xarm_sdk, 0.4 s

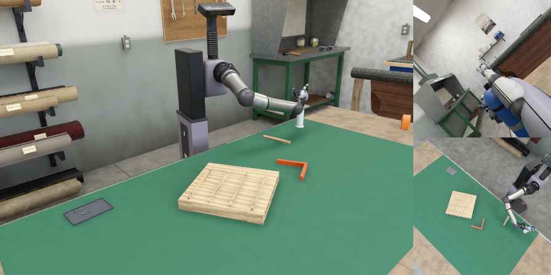R 425 -327 201, 18 97 16, 98 -19 7, 0, tips 57 79 66, 18 37 76, 4 31 71, -9 35 71. Base. Camera -787 -1781 654, 37 85 -37, 91 -41 -4
arm.set_servo_cartesian([425.1, -327.0, 201.2, 22.3, -80.0, -123.2])
arm.set_gripper_position(0)
arm.move_thumb(57.4, 78.7, 66.0)
arm.move_index(17.7, 37.3, 75.6)
arm.move_middle(3.8, 30.8, 70.6)
arm.move_ring(-9.4, 34.6, 70.9)
base.move(0.0, 0.0, 0.0)

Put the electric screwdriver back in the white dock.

arm.set_servo_cartesian([425.1, -327.1, 197.3, 23.0, -80.2, -123.8])
arm.set_gripper_position(6)
arm.move_thumb(53.6, 80.8, 67.4)
arm.move_index(17.8, 36.0, 70.2)
arm.move_middle(3.8, 31.1, 63.7)
arm.move_ring(-9.4, 33.9, 66.7)
base.move(0.2, 0.0, 0.0)
